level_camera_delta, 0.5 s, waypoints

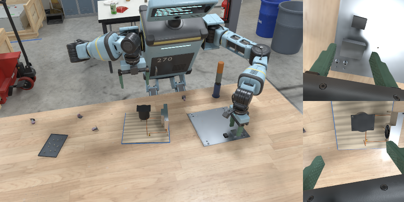R -105 644 949, 0 100 0, 98 0 19, 110. L 390 886 867, 0 100 0, -23 0 97, 60. Base. Camera 927, -2 62 78, 100 4 0

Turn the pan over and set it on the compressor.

R500500500500500500500 L502523499500500501500 B500500500
